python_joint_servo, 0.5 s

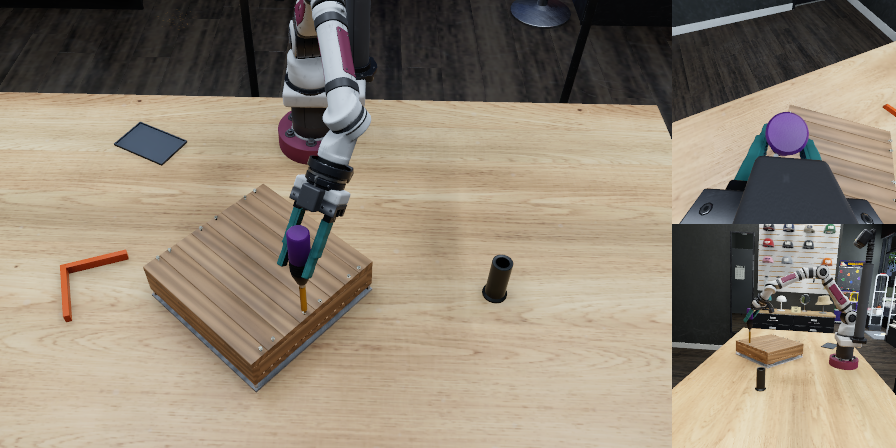R joints -12 33 82 -51 48 54, 574 19 243, 54 -31 -78, -50 -87 0, 36. Camera 1241 123 1080, -67 -4 -74, -5 100 -1
arm.servo_j([-0.208, 0.574, 1.437, -0.897, 0.842, 0.940])
arm.gripper.move(0.036)

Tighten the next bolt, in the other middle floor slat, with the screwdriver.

arm.servo_j([-0.208, 0.584, 1.448, -0.907, 0.825, 0.965])
arm.gripper.move(0.001)
